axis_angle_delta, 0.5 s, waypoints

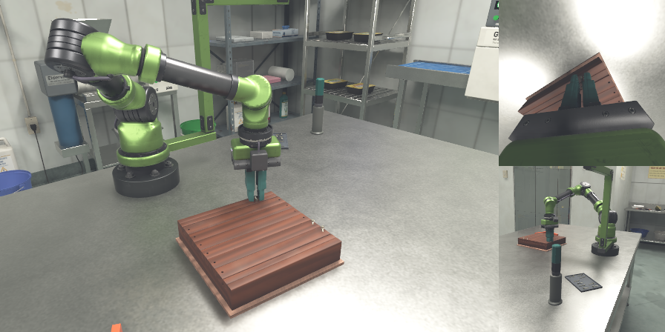R 322 112 63, -4 2 -100, 49 87 0, 11. Camera 847 -312 432, -72 56 -41, 62 78 -2

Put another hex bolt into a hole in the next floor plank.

position: 0.7 -0.4 0.6; rotation: 0.52 0.85 -0.06 33.8
